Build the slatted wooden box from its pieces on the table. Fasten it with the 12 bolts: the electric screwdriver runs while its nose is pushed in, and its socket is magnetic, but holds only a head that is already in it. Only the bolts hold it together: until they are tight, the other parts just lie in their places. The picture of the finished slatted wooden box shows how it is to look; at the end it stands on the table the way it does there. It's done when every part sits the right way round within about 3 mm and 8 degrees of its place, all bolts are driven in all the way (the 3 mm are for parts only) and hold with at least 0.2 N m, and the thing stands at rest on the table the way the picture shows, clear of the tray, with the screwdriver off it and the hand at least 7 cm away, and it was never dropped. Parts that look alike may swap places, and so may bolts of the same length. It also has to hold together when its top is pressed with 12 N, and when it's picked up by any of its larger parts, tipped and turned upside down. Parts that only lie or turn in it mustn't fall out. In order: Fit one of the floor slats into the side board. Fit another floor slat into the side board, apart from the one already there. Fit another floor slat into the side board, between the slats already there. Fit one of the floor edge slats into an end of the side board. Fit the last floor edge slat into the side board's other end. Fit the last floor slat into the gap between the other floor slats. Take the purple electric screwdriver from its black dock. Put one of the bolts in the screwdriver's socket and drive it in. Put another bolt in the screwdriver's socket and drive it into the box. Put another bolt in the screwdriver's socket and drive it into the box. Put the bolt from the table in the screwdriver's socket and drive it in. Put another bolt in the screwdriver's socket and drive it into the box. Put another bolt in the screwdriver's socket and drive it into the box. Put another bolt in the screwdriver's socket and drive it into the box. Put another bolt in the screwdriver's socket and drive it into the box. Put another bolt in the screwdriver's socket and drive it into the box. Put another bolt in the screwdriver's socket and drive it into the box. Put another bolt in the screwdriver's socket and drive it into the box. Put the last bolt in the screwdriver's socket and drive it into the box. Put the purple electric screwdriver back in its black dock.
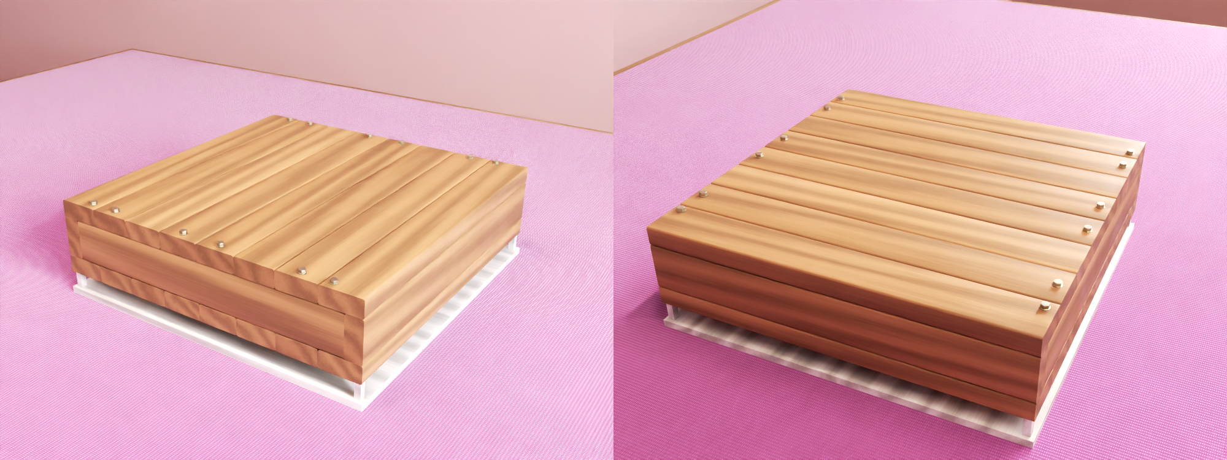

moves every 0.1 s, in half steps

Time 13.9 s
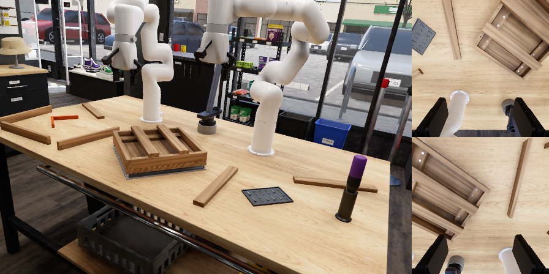C520 R425562555500600499414501551089e423491662 L512545531500600500414500551089e604496583

hold
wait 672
L501502497500496500500
L500504493500492500497
L501510486500482500500
L502516480500472500494
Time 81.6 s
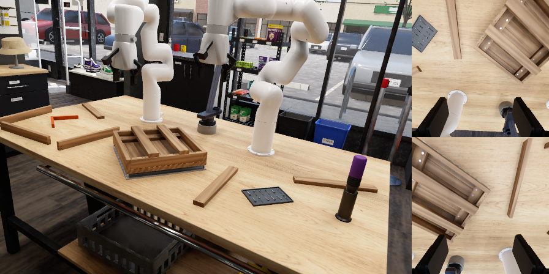C520 R425562555500600499414501551089e423491662 L512547529500600500410500543084e603496583

L503522475500460500500
L502526468500452500497
L501528464500446500500
L505532462500440500497
L505530462498438501500
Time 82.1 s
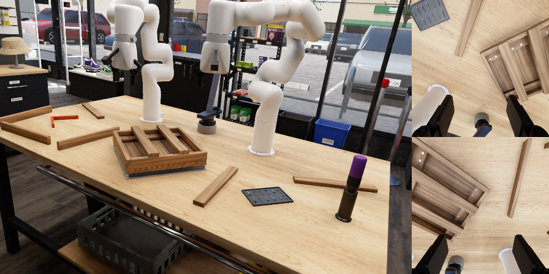C520 R425562555500600499414501551089e423491662 L513553522501600500400501503075e599494584

L504534460500438500497
L504534460500438500500
L506536459500438500497
L504534460498438501500
L504538460498438501497
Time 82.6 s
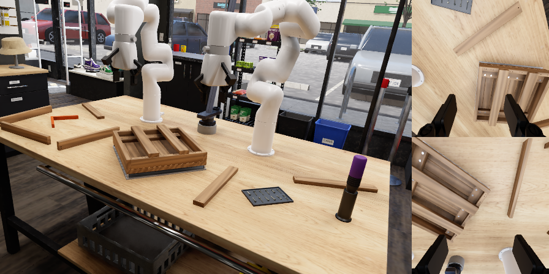C520 R425562555500600499414501551089e423491662 L514563510500600501417501444067e592492584

L505540462498438501500
L508538463500438500500
L506538464500438500497
L506536464498438501494
L504536465498438501500
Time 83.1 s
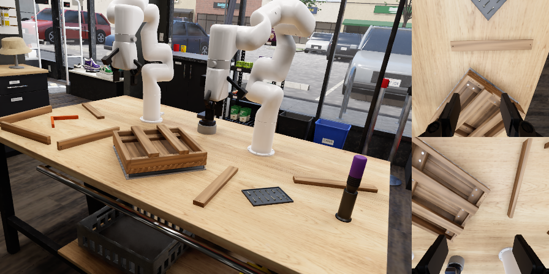C520 R425562555500600499414501551089e423491662 L515573501500600500460500409059e585491580

L506536464500438500500
L504536460500436500500
L503534456497436499500
L505536457497438499500
L507536461500440500500
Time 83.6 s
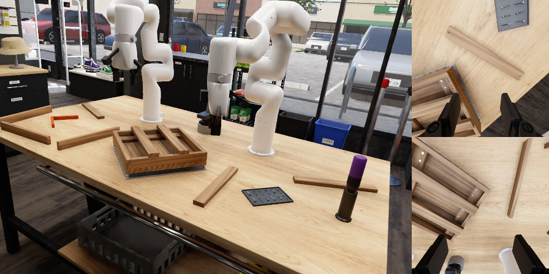C520 R425562555500600499414501551089e423491662 L516582491501600500515500401059e578490574

L507536461500438500500
L504536460498438501500
L501534460498438501500
L504532460498438501500
L504534460500440500500
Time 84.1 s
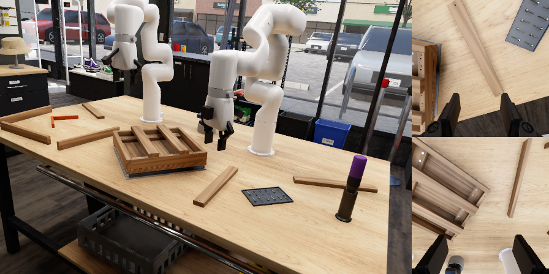C520 R425562555500600499414501551089e423491662 L517591480500600500566500425059e571491565

L502530461500442500500
L502526468500450500500
L501520474498460501500
L501514483498472501500
L502508487500482500500
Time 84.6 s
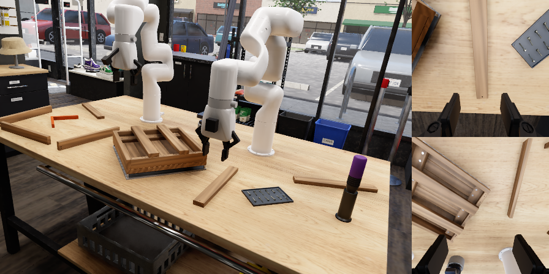C520 R425562555500600499414501551089e423491662 L518597474500600500588500453059e566493558

hold
L499500498499498498500
L500500500
hold
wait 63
L500500500500500500503
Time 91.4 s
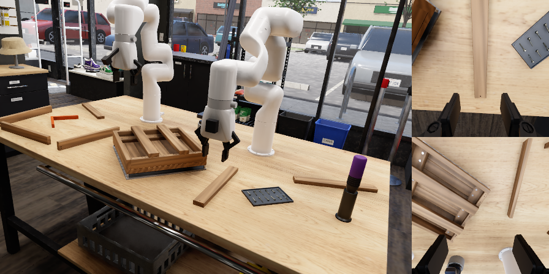C520 R425562555500600499414501551089e423491662 L518597473501600500590499456059e566493557

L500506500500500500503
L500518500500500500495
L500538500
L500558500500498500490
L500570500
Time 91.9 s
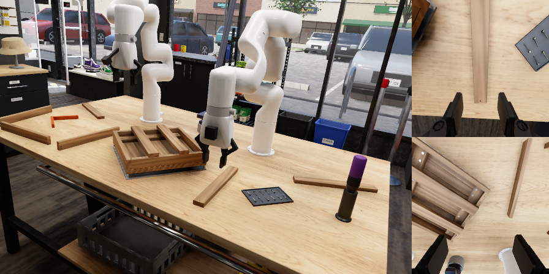C520 R425562555500600499414501551089e423491662 L518604472501600500590500457052e564494554

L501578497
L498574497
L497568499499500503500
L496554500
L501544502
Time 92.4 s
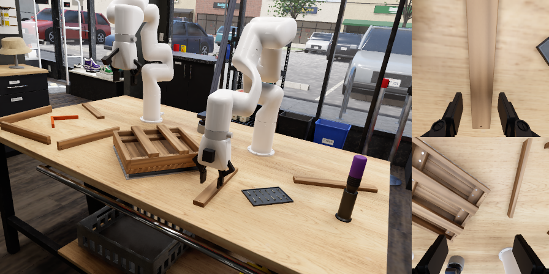C520 R425562555500600499414501551089e423491662 L517622472500600501590500457052e558499546

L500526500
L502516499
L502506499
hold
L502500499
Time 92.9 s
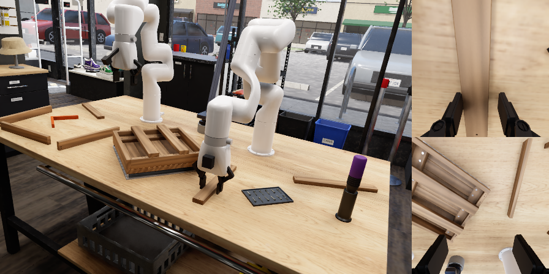C520 R425562555500600499414501551089e423491662 L517626472499600500590501457052e556500544

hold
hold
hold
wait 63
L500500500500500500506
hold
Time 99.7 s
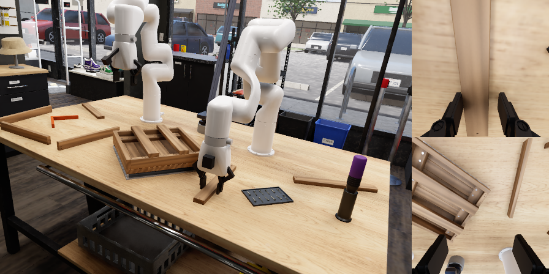C520 R425562555500600499414501551089e423491662 L517626472500600500590500457052e556500544

hold
hold
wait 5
L500496500
L501490502
L501480502
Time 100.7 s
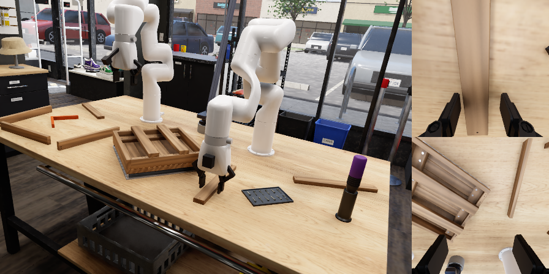C520 R425562555500600499414501551089e423491662 L517625472500600500590500457058e557499545

L501468502
L498454501
L500440500
L500434500
L501428497
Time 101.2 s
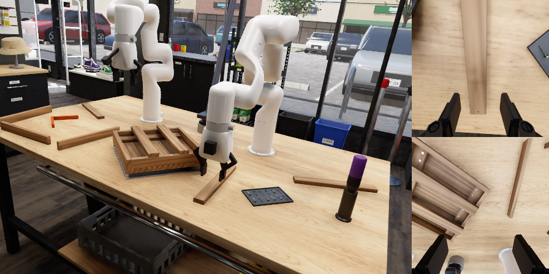C520 R425562555500600499414501551089e423491662 L518614473499600500590500457058e561496551

L500430500
L502436499
L501450497501500497500
L501466497
L500482500
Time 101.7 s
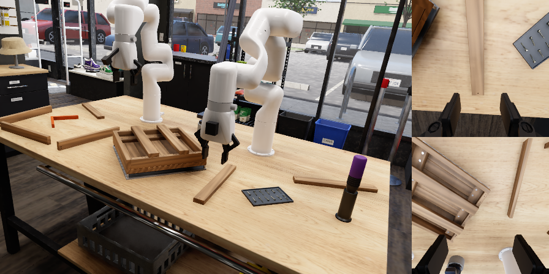C520 R425562555500600499414501551089e423491662 L518599472500600499590500457058e565493557

L500494500
hold
hold
hold
L500500500
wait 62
L501504502500500500503
L500512504500500500503
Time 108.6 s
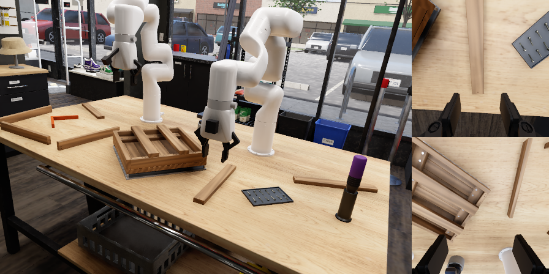C520 R425562555500600499414501551089e423491662 L518597472501600500590499457058e566493557

L501528509500500500496
L498552513500498500500
L499572517500498500497
L499580517500498500500
L497576511498498501500
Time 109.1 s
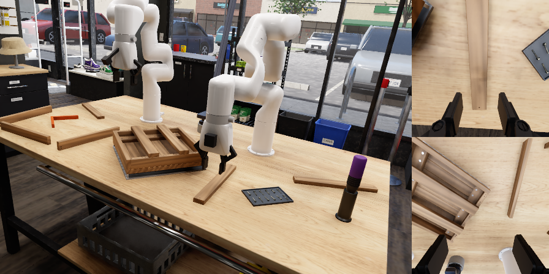C520 R425562555500600499414501551089e423491662 L518611475501600500591499458052e562495553

L498570508
L500560504
L501546502
L500532500
L499518498
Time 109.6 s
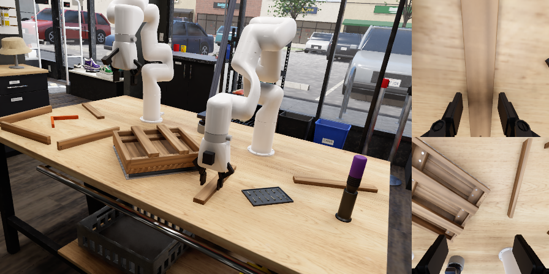C520 R425562555500600499414501551089e423491662 L517625477500600500591500458052e557498547

L501508497
hold
hold
hold
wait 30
L500500500500500500493
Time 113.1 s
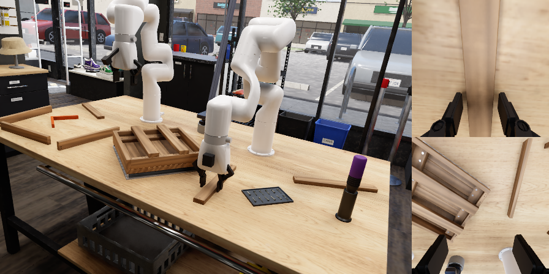C520 R425562555500600499414501551089e423491662 L517626476500600500591500458052e557499546

L500498500
L500496500
L500494500
hold
hold
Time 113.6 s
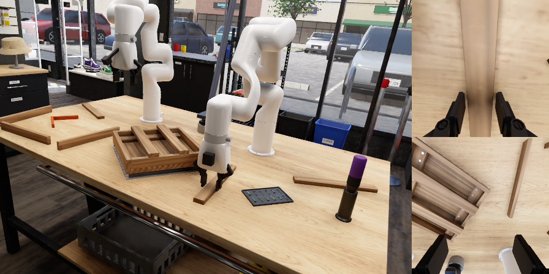C520 R425562555500600499414501551089e423491662 L517625476500600499591500458045e557498547

L500502500500500500460
L500502500500500500460
L500500500500500500460
hold
L500500500500500500462
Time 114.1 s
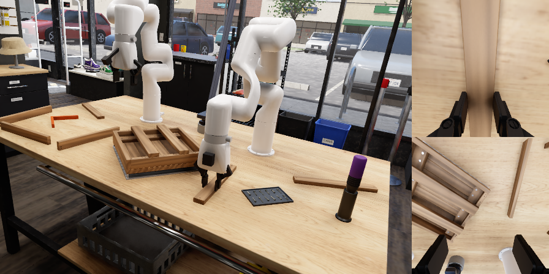C520 R425562555500600499414501551089e423491662 L517626476500600499591500458037e557498546

hold
hold
hold
hold
hold
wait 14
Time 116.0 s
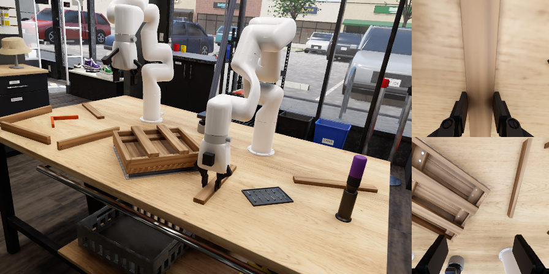C520 R425562555500600499414501551089e423491662 L517626476500600499591500458037e557498546

hold
hold
hold
hold
hold
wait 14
